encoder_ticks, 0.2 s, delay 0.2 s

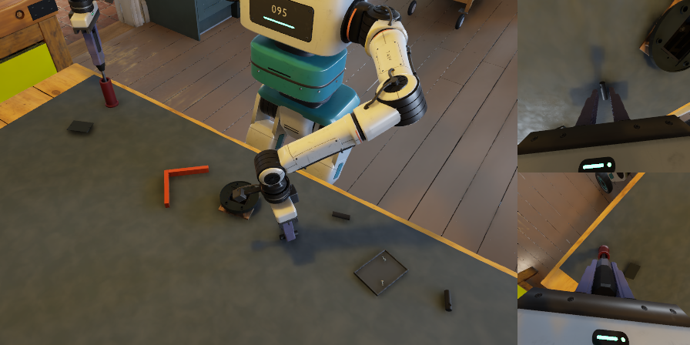R joints 100 90 -94 91 -90 96 -128, 369 -566 187, 0 0 -100, 78 63 0, 32. L joints 94 37 -121 85 -81 74 9, 465 269 29, -17 12 -98, -58 -82 0, 26. Torso joints 347. Base. Camera 1030 609 930, -55 -42 -72, -61 79 0
3186,3072,979,3084,1025,3141,593,32,3120,2470,672,3014,1125,2891,2154,26,347,0,0,2048

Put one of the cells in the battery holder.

3129,3077,947,3083,1025,3051,587,22,3104,2471,668,3011,1115,2875,2154,26,348,0,0,2048
